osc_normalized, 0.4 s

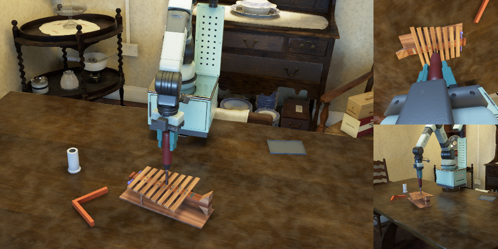R 435 39 225, 0 0 -100, -25 -97 0, 32. Camera 1684 339 1072, -84 -16 -51, -21 98 4

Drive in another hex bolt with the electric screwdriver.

[0.000, 0.000, 0.000, 0.000, 0.000, 0.000, 1.00]
